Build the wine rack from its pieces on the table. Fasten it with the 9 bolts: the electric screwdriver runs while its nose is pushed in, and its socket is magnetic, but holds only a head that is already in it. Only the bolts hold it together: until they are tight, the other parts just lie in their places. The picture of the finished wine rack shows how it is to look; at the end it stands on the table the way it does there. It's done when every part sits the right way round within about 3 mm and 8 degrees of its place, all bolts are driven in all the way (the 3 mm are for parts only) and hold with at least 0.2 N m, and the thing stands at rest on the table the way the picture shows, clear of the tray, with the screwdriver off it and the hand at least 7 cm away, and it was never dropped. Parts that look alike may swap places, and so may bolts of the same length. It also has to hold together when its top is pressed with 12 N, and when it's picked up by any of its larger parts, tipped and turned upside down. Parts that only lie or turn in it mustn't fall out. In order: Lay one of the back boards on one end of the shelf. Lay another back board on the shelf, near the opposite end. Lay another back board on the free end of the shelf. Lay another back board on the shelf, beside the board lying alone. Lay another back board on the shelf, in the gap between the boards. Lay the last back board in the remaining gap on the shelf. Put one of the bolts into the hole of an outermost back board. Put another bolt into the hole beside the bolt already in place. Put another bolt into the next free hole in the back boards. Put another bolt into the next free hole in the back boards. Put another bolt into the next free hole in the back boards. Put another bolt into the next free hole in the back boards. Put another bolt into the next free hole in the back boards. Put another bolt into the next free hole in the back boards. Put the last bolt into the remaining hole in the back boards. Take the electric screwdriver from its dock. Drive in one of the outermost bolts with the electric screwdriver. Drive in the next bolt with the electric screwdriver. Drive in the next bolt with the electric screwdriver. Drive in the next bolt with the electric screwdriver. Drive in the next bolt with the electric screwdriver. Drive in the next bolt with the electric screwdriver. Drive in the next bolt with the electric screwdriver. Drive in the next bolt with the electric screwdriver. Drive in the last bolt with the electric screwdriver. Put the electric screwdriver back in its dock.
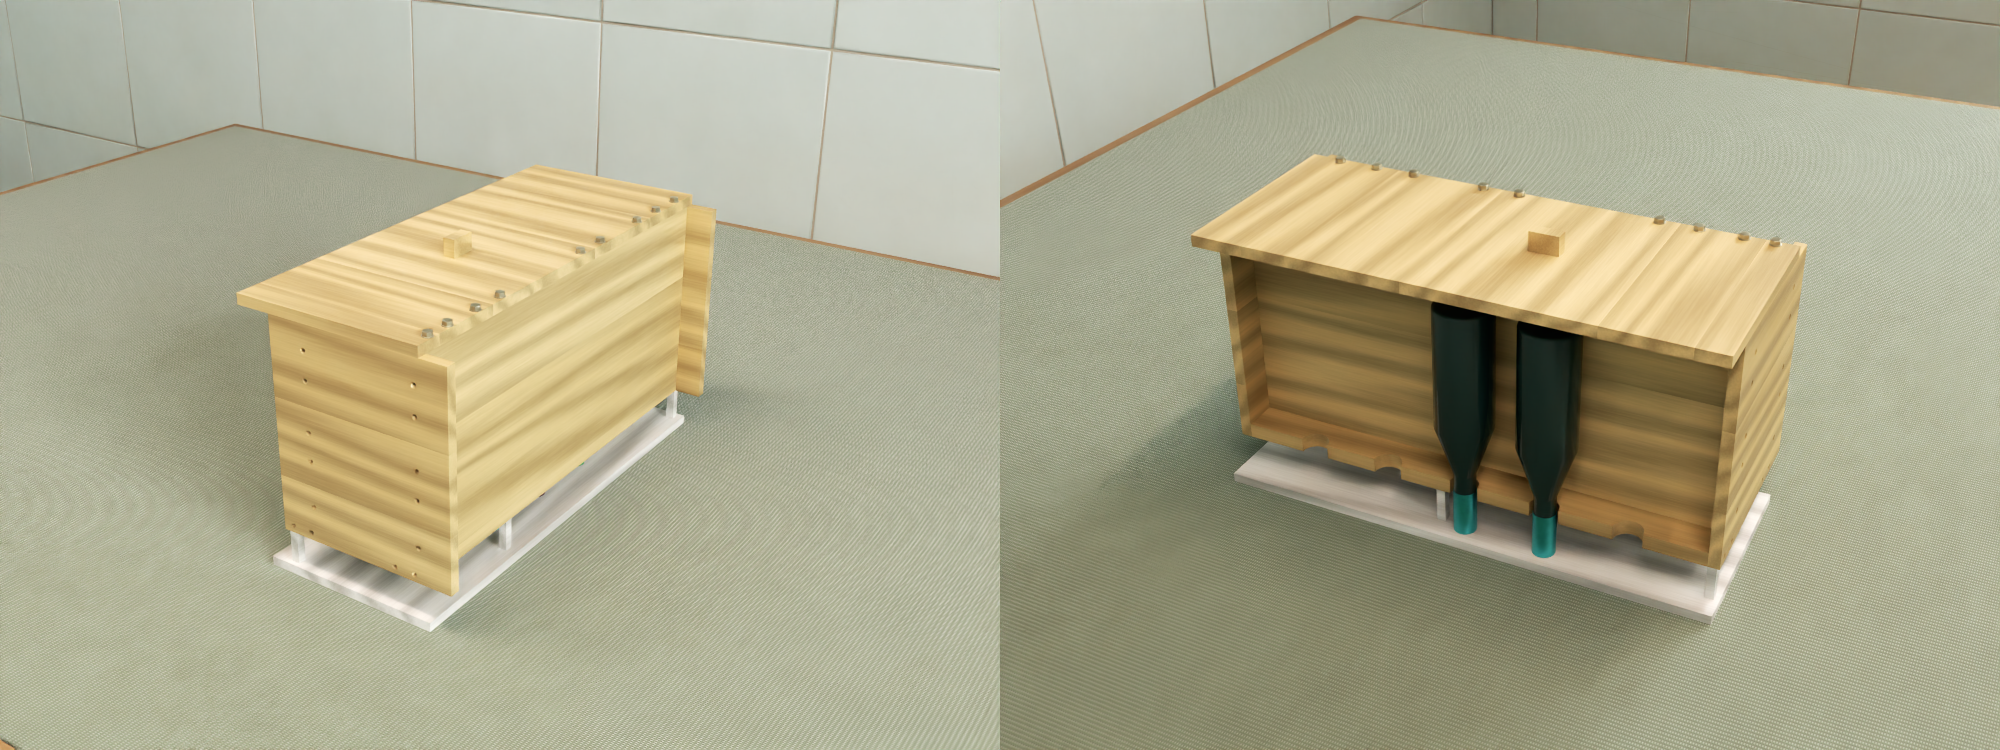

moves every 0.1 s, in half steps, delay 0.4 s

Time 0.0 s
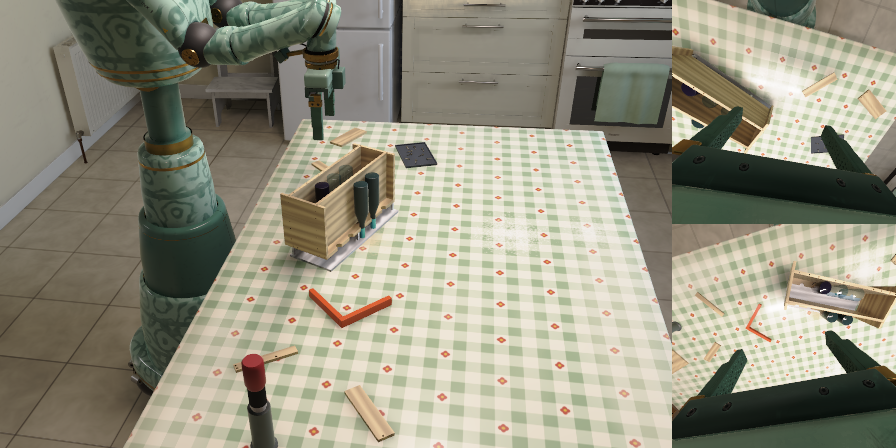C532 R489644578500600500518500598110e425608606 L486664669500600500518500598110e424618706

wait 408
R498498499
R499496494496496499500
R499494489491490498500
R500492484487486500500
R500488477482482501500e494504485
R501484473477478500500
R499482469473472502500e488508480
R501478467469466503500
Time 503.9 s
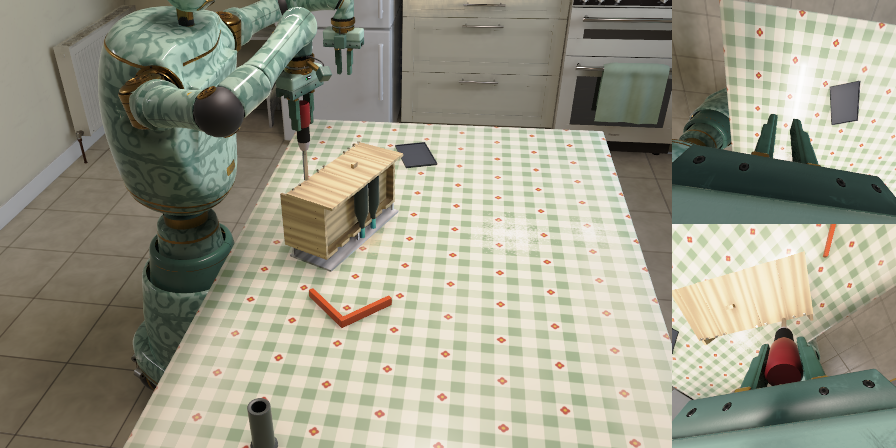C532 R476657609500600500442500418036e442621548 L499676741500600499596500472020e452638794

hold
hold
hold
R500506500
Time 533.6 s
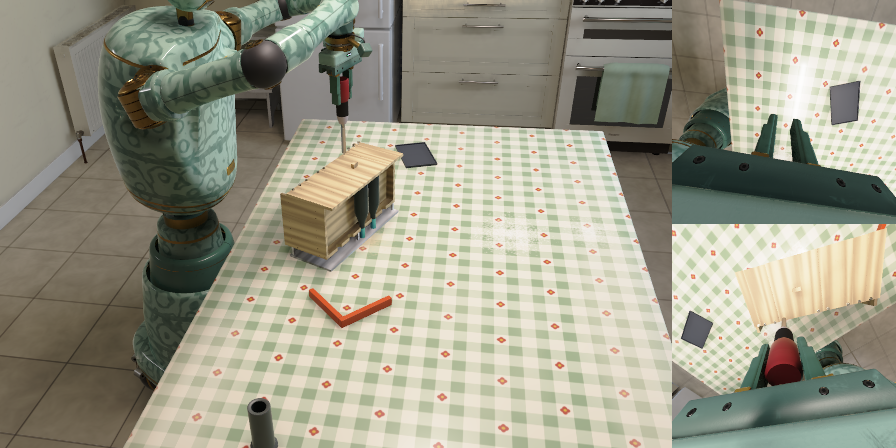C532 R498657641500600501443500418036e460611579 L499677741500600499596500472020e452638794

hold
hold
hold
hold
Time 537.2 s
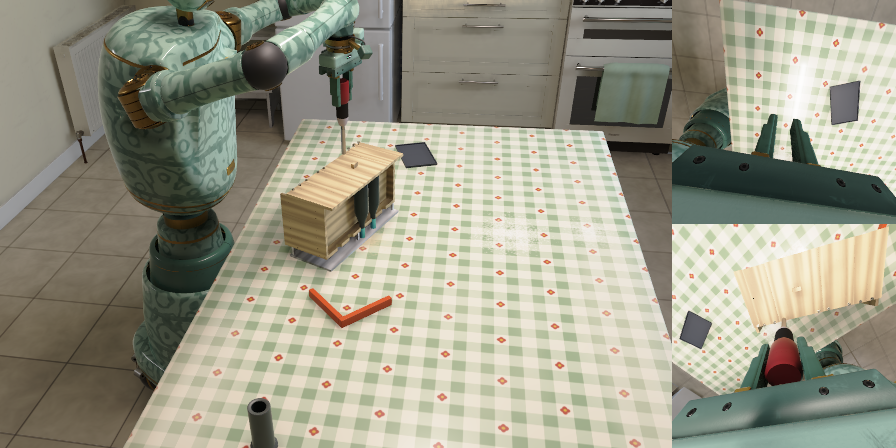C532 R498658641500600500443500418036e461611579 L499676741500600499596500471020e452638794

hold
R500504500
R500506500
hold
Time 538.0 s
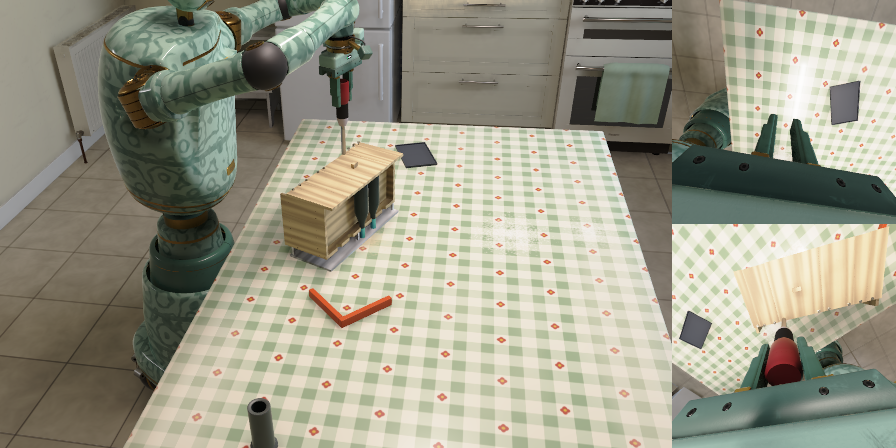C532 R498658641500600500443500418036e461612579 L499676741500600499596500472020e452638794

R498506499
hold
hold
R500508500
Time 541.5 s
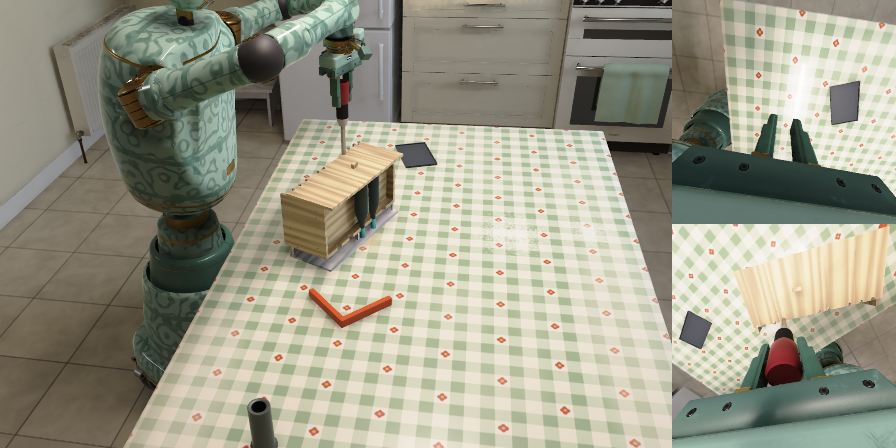C532 R498657641500600501443500418036e459607580 L499677741500600499596500472020e452638794

R510498523
R507504513
R503506502
R498506499
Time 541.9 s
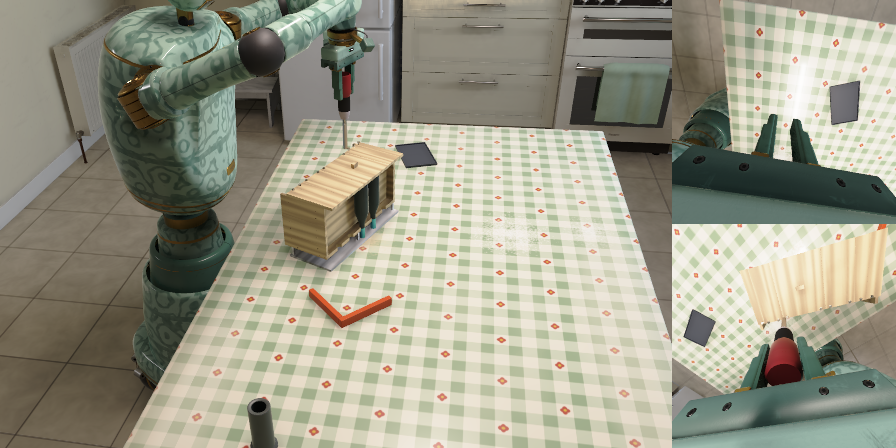C532 R500654645499600500442500418036e460605584 L499676741500600499596500472020e452638794

R498504499
R498504499
R498506499
R500508497500500500500
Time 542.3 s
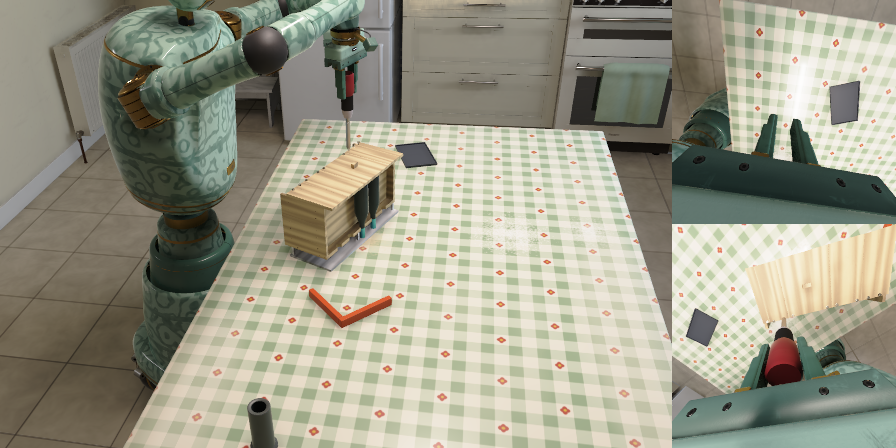C532 R501656646500600500442500418036e461606586 L499676741500600499596500471020e452638794

R501508498
R501510498
R501510498
R500508497
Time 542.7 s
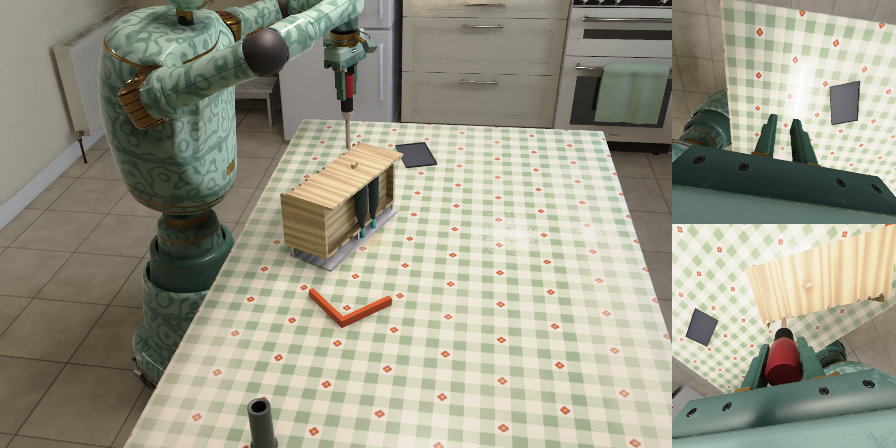C532 R501656646500600501442501418036e461607585 L499676741500600499596500472020e452638794

hold
hold
hold
hold
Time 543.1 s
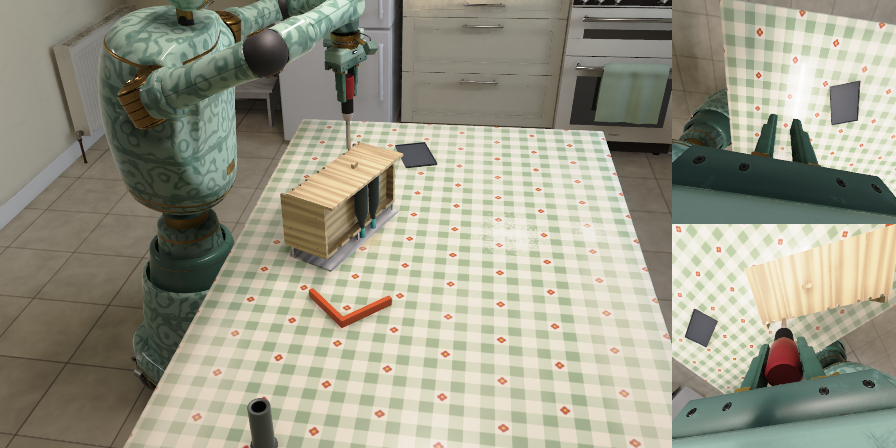C532 R501657646500600501443500418036e461607585 L499677741500600499596500472020e452638794

hold
hold
hold
hold
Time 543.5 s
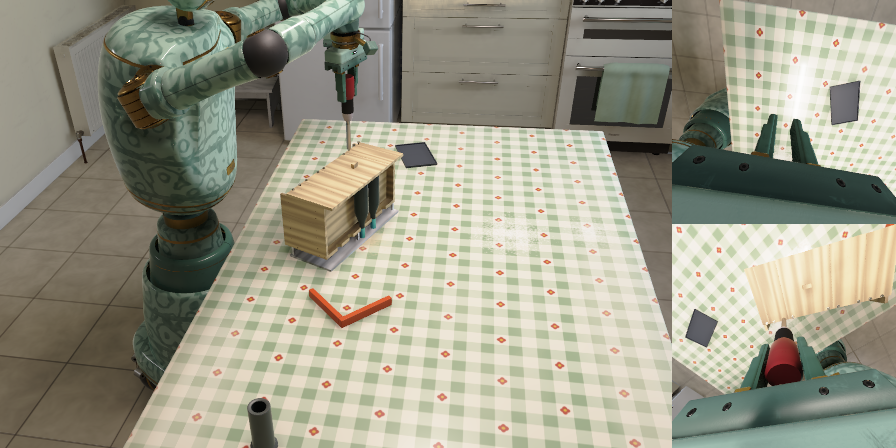C532 R501657646500600501442501418036e461607585 L499677741500600499596500472020e452638794

hold
hold
hold
R499506502
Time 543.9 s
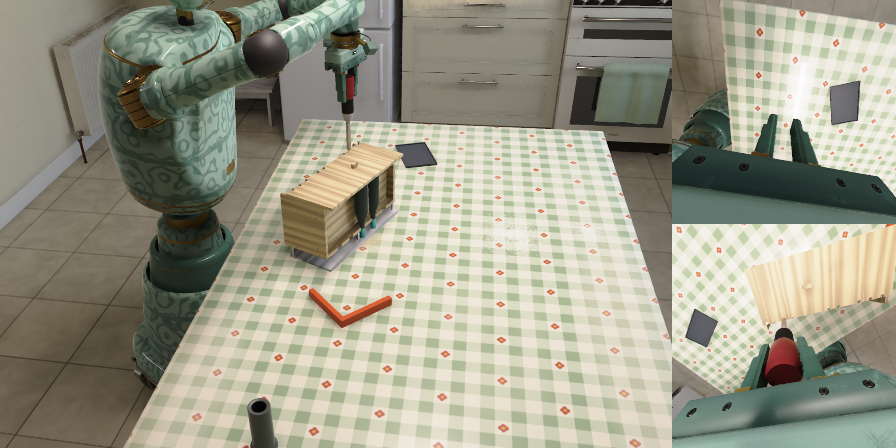C532 R501657646500600501442501418036e461607585 L499677741500600499596500472020e452638794

hold
R500506500
R500506500
hold
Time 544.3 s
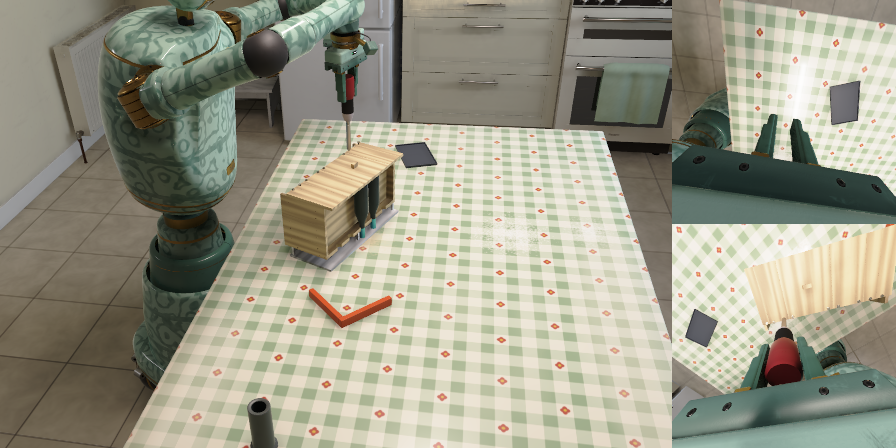C532 R501657646500600501442500418036e461607585 L499676741500600499596500471020e452638794

R499506502
hold
R497506500
hold
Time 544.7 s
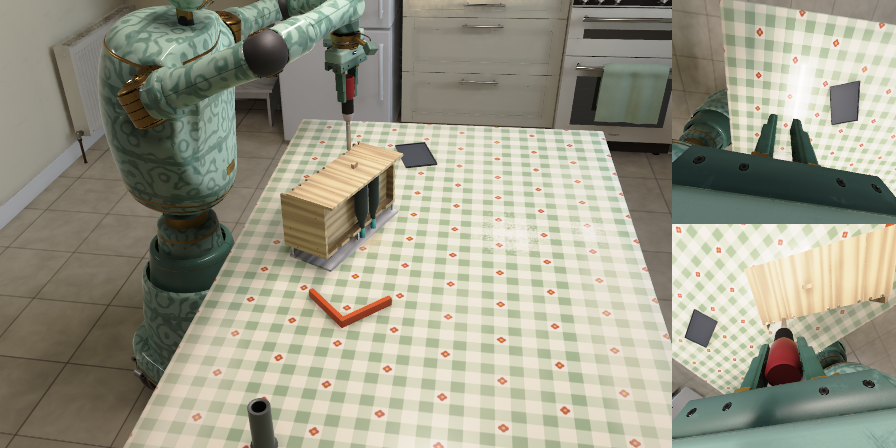C532 R501657646500600501442500418036e461607586 L499676741500600499596500471020e452638794

hold
R498506499
hold
hold
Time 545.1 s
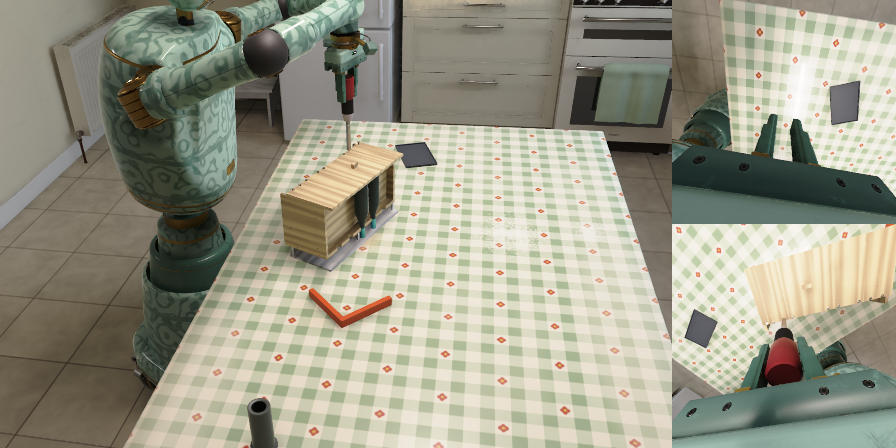C532 R501657646500600500443500418036e461607586 L499676741500600499596500472020e452638794

R500506500
hold
hold
hold
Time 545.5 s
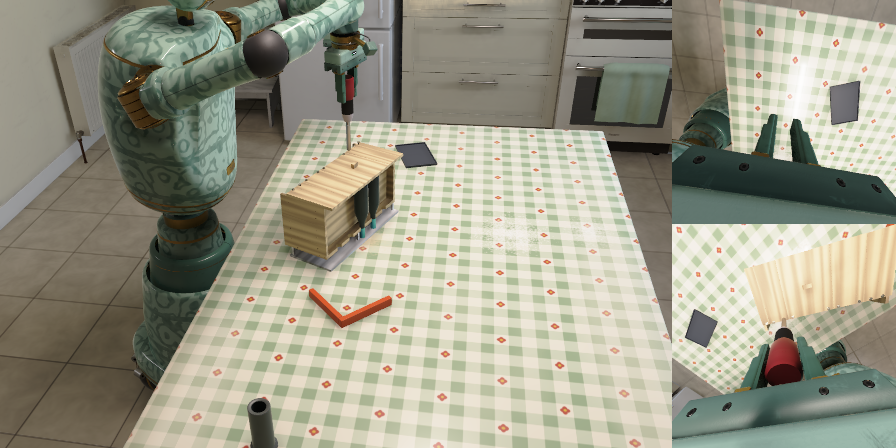C532 R501657646500600501443501418036e461607585 L499676741500600499596500472020e452638794

hold
hold
hold
hold
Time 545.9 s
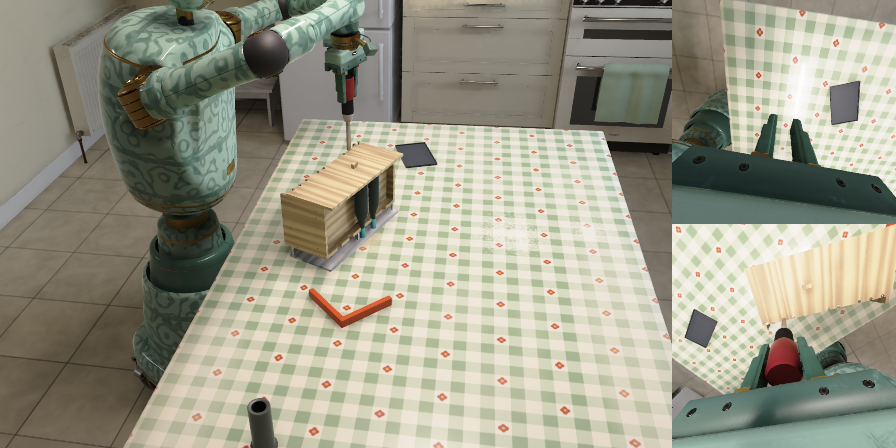C532 R501657646500600501443500418036e461607585 L499676741500600499596500472020e452638794

R497506500
hold
R500506500
R500506500
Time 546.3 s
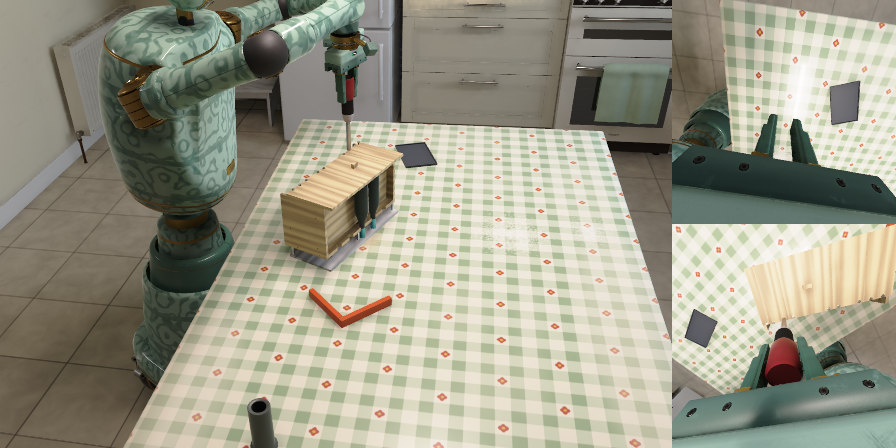C532 R501657646500600501443500418036e461607585 L499676741500600499596500472020e452638794

hold
hold
hold
hold
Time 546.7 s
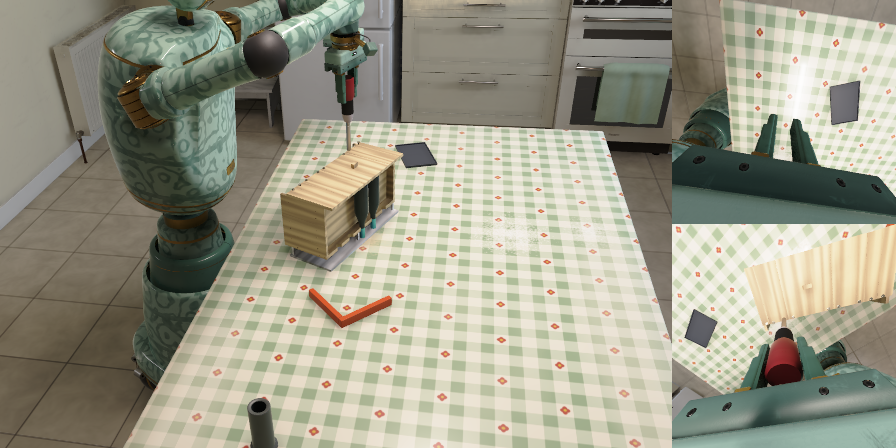C532 R501658646500600500442500418036e461607585 L499676741500600499596500472020e452638794

R498506499
hold
hold
R499506502
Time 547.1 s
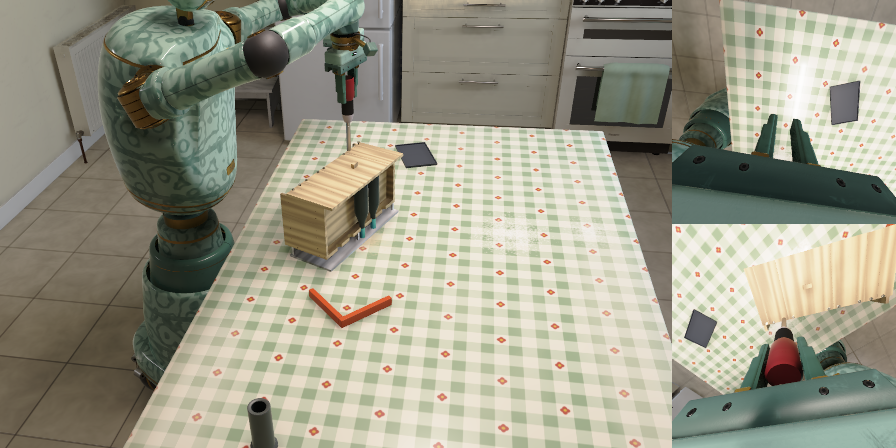C532 R501658646500600500443500418036e461607585 L499676741500600499596500472020e452638794

hold
hold
R498506499
hold
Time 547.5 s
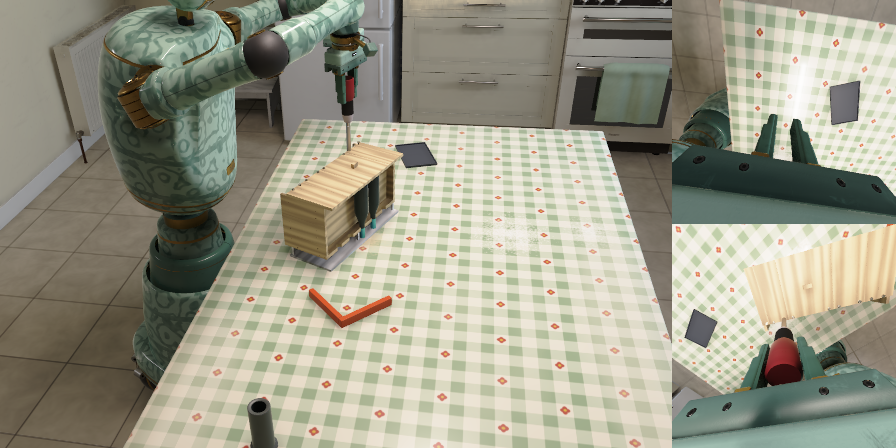C532 R501658646500600500443500418036e461608585 L499676741500600499596500472020e452638794

hold
hold
R500506500
hold
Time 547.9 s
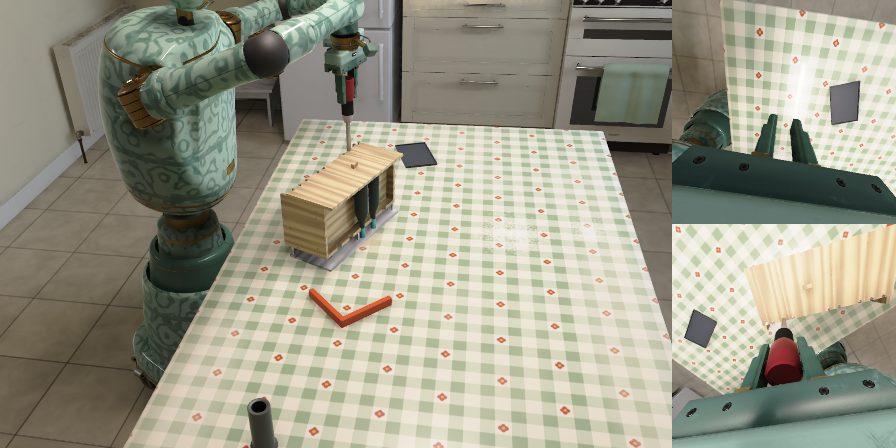C532 R501658646500600501442501418036e461608585 L499676741500600499596500472020e452638794

hold
hold
hold
hold
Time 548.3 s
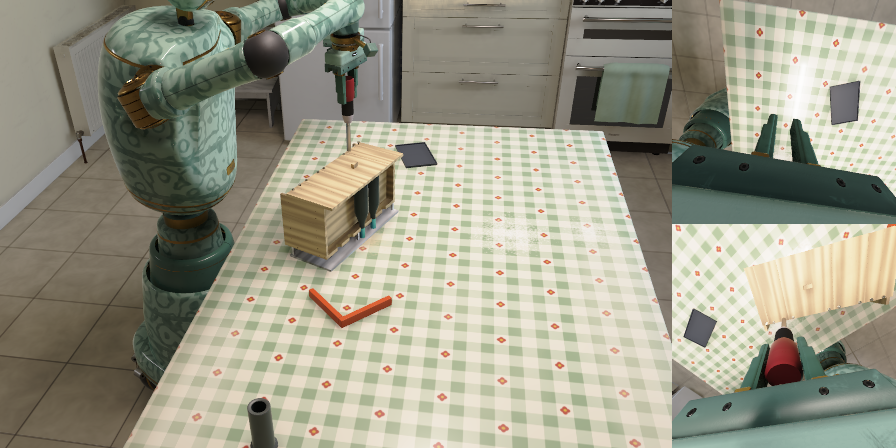C532 R501658646500600500443500418036e461608585 L499676741500600499596500472020e452638794

R498508499
hold
R500506500
hold
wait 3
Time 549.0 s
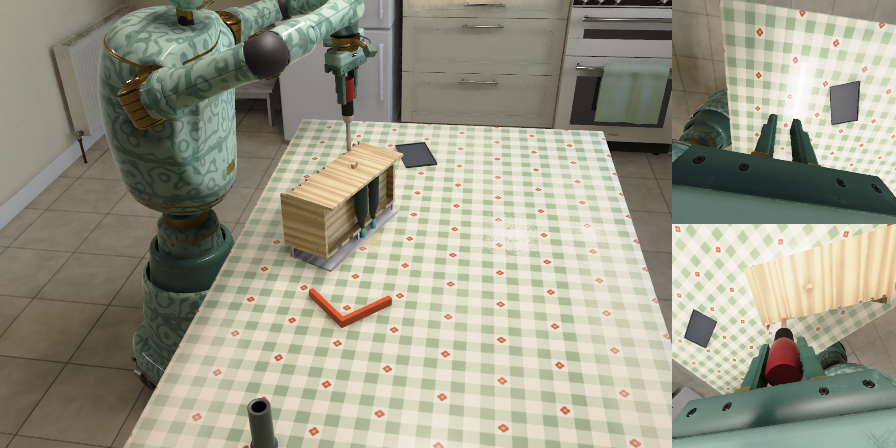C532 R501658646500600501443501418036e461608585 L499676741500600499596500472020e452638794

hold
hold
hold
hold
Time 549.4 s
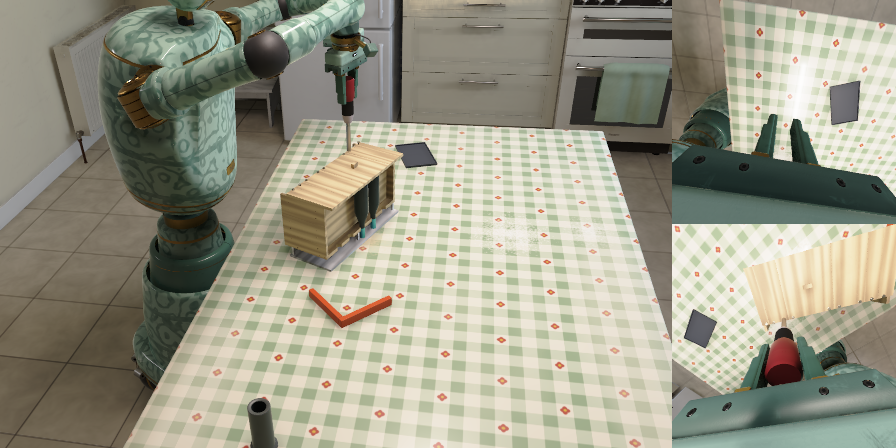C532 R501658646500600500443500418036e461608585 L499676741500600499596500472020e452638794

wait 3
Re492482504
hold
hold
R497506500
hold
hold
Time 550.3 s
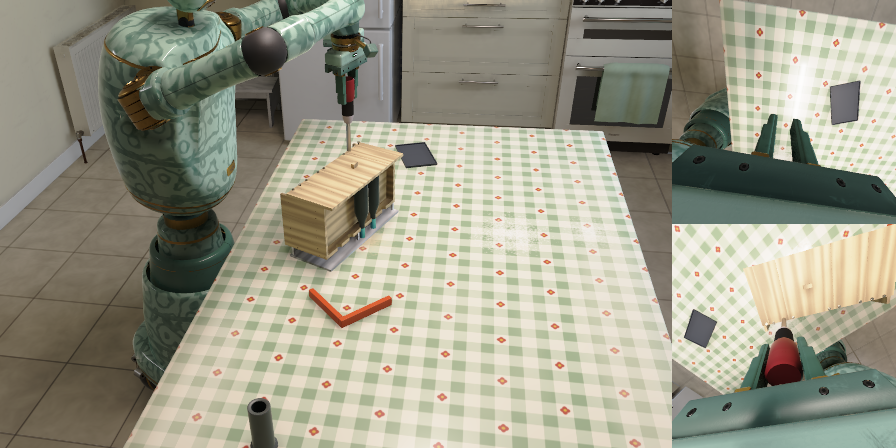C532 R501658646500600501442500418036e460605586 L499677741500600500596500471020e452639793

R500506500
hold
R498498499
R498484499
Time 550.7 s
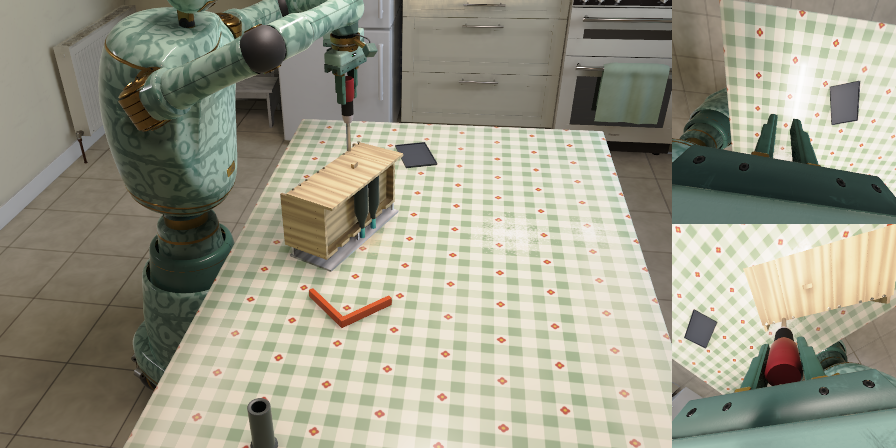C532 R501658646500600501442501418036e460605586 L499676741500600499596500471020e452639794

R502478507
R508474516
R511482522
R514494524
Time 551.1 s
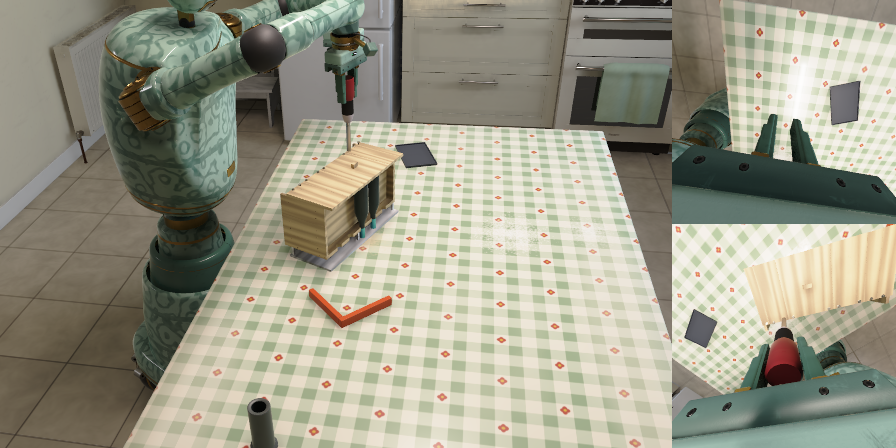C532 R501657646500600501443500418036e460604586 L499677741500600499596500472020e452639794

R511502519
R505506509
R502506501
R498506499
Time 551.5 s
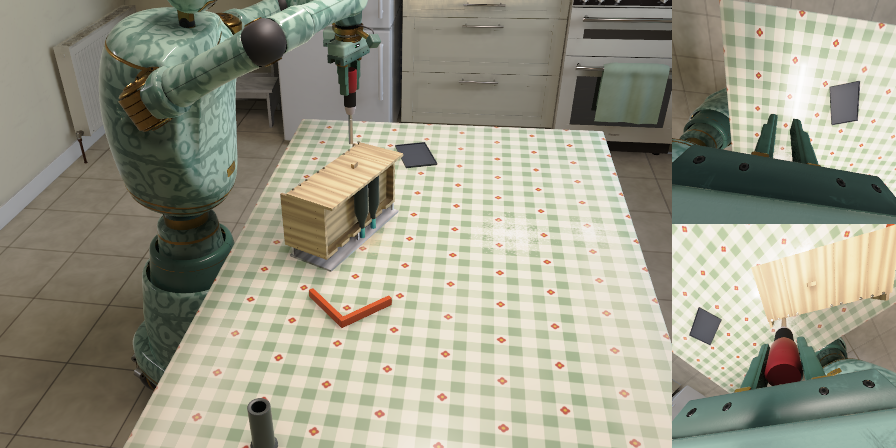C532 R504654650499600501442500418036e460603592 L499676741500600499596500472020e452639794

R498504499
R500504500
R500504500
R497506500
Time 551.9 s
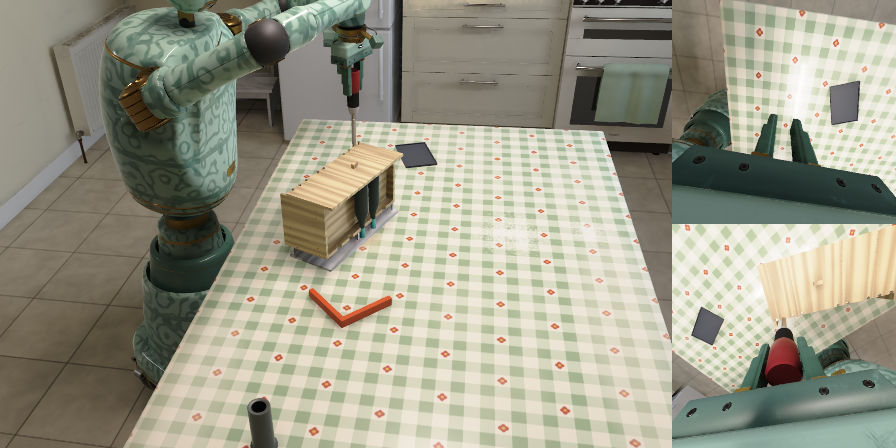C532 R504656651500600501442500418036e461604593 L499676741500600499596500471020e452639793

R498508499
R500508500
R500508500
hold
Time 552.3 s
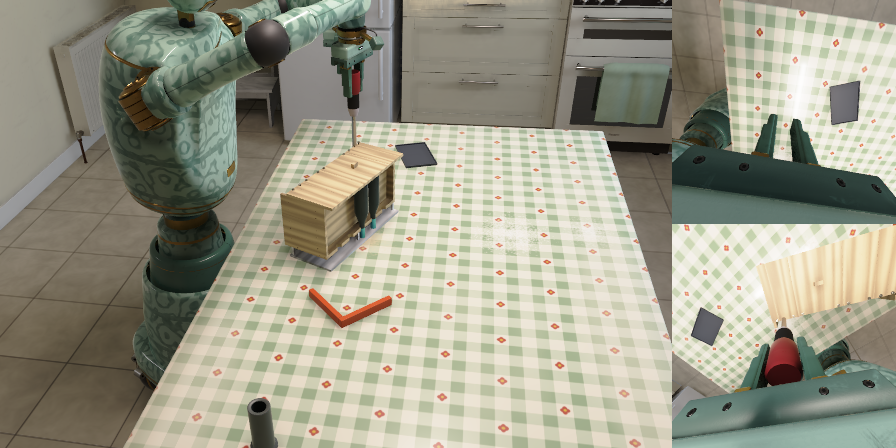C532 R505656651500600501442500418036e461605593 L499676741500600499596500471020e452639793

hold
hold
hold
hold
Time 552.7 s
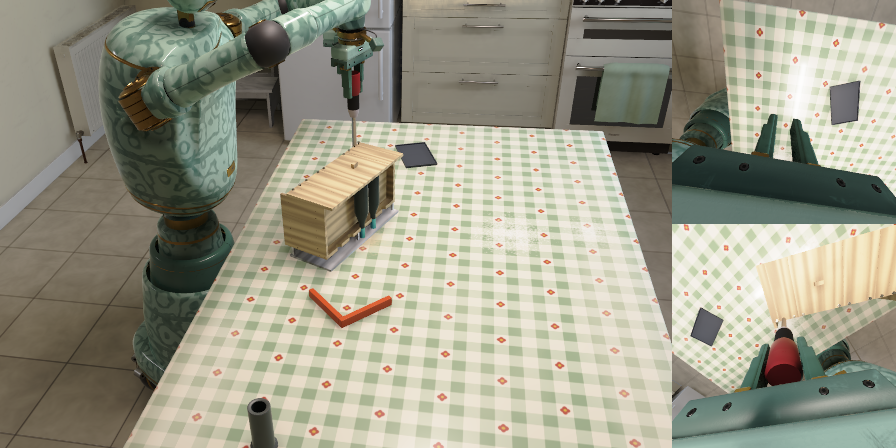C532 R505657651500600501442500418036e461605593 L499677741500600499596500472020e452639794

hold
hold
hold
hold
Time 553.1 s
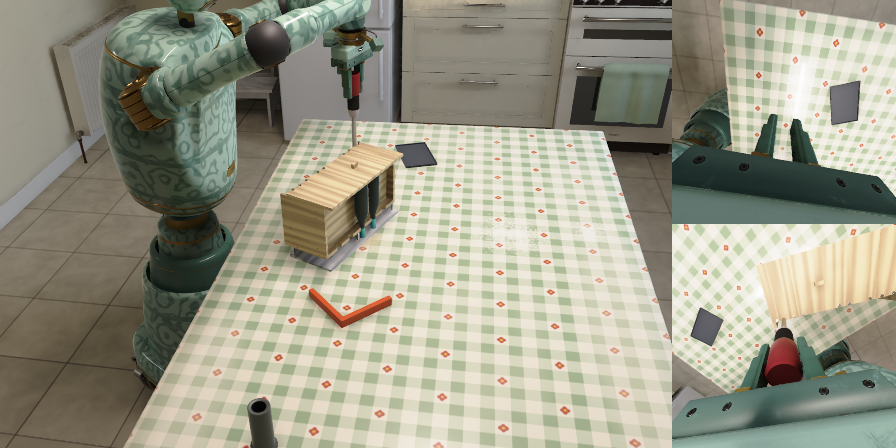C532 R505657651500600501442500418036e461605593 L499677741500600499596500472020e452639794

hold
hold
hold
R498506499
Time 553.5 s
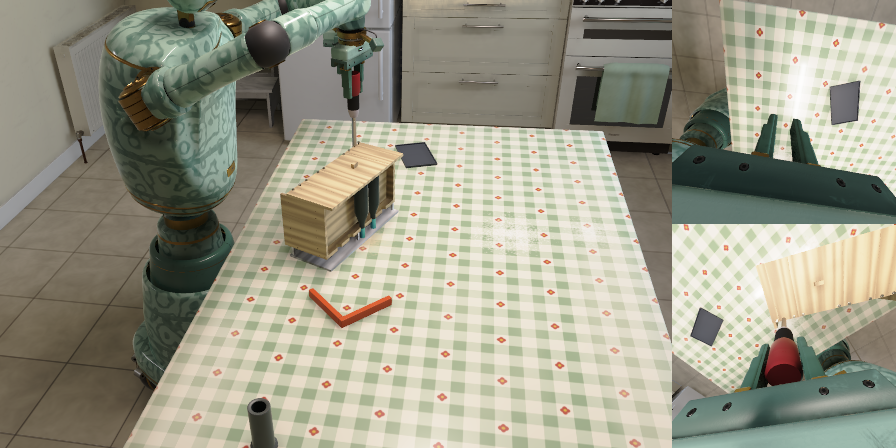C532 R505657651500600501442500418036e461605593 L499677741500600499596500471020e452639794

R500506500
hold
hold
R500506500
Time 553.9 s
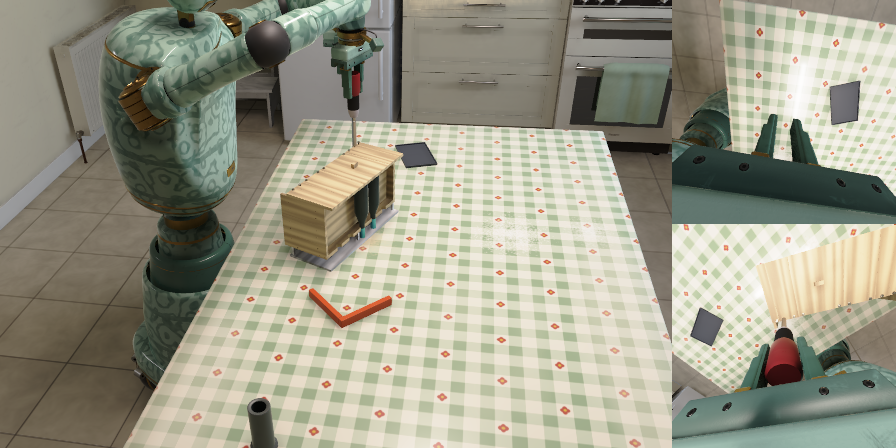C532 R505657651500600501442501418036e461605593 L499677741500600499596500471020e452639794

R499506502
R497506500
hold
hold
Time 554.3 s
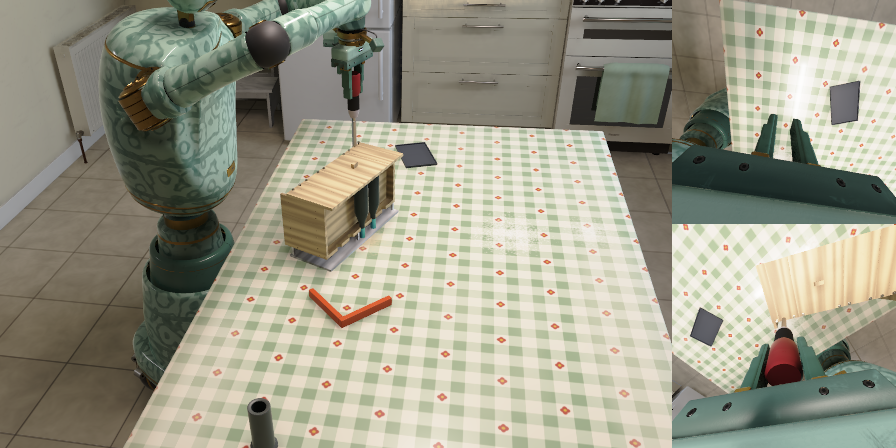C532 R505657651500600501442500418036e462605593 L499676741500600499596500471020e452639794

R498506499
R500506497
hold
hold
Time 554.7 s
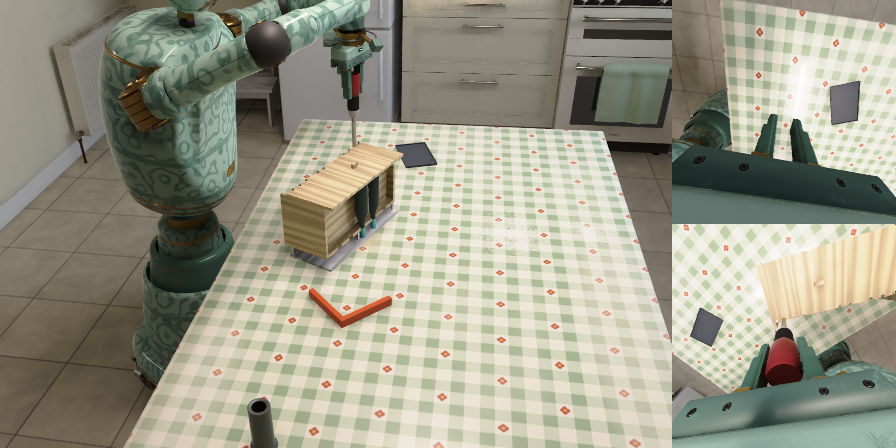C532 R505657651500600501442500418036e461605593 L499677741500600499596500471020e452639794

R500506500
hold
hold
hold
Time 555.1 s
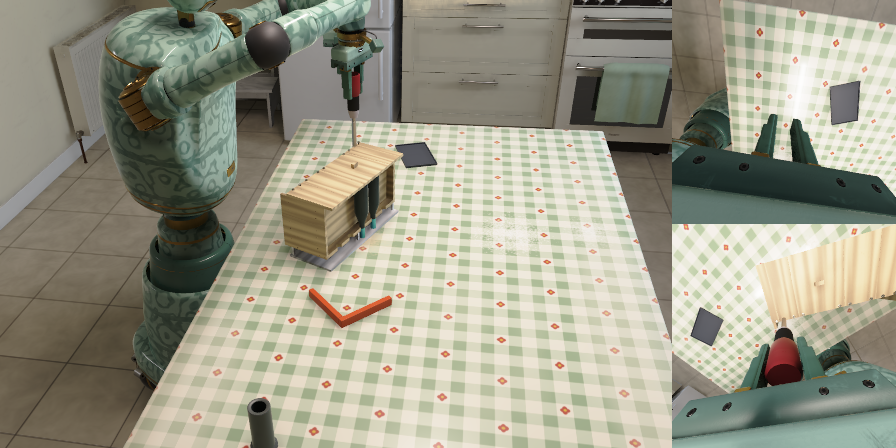C532 R505657651500600501442501418036e462605592 L499677741500600499596500472020e452639794

R498506499
hold
hold
R500506500
